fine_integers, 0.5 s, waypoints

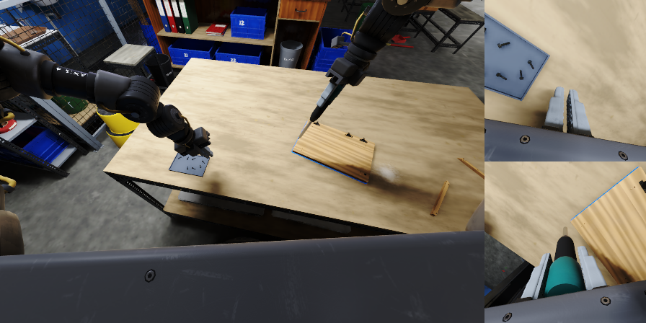R 548 -289 254, -6 24 -97, 50 -83 -24, 36. L 483 107 83, 11 -38 -92, 12 -91 40, 7. Base. Camera 120 -4 582, 54 -3 -84, -5 -100 0
54779,-28928,25411,-27895,-7566,-73,3568,48265,10707,8256,27287,2001,1230,655,0,0,0

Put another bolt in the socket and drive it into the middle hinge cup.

55453,-41516,24404,-30051,239,461,0,46665,16130,5476,27276,14489,-147,828,0,0,0
